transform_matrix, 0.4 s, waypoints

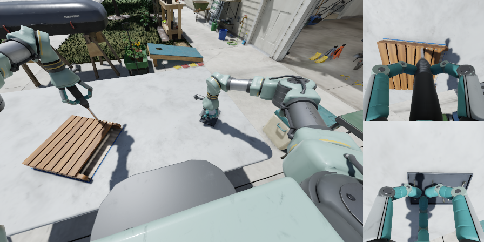R 542 -306 792, 0 0 -100, 31 -95 0, 10, tips 0 -13 132, 11 6 133, -11 6 133. L 651 325 969, -6 -1 -100, 17 -99 0, 28, tips 0 23 132, 20 -12 133, -18 -10 131. Base. Head -15 50. Camera 102 -20 1354, 61 -16 -77, -26 -97 0
right matrix: 0.952 0.307 -0.004 0.542 0.307 -0.952 -0.003 -0.306 -0.004 0.001 -1.000 0.792; gripper: 0.010; thumb: 0.000 -0.013 0.132; index: 0.011 0.006 0.133; middle: -0.011 0.006 0.133
left matrix: 0.984 0.168 -0.060 0.651 0.168 -0.986 -0.007 0.325 -0.061 -0.003 -0.998 0.969; gripper: 0.028; thumb: 0.000 0.023 0.132; index: 0.020 -0.012 0.133; middle: -0.018 -0.010 0.131
base: 0.000 0.000 0.000
head: -0.262 0.881

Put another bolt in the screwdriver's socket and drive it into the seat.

right matrix: 0.952 0.307 -0.003 0.542 0.307 -0.952 -0.001 -0.306 -0.003 0.000 -1.000 0.791
left matrix: 0.984 0.169 -0.063 0.651 0.169 -0.986 -0.004 0.325 -0.062 -0.007 -0.998 1.001; gripper: 0.013; thumb: 0.000 0.005 0.121; index: -0.003 0.002 0.114; middle: 0.003 0.002 0.115
head: -0.260 0.881
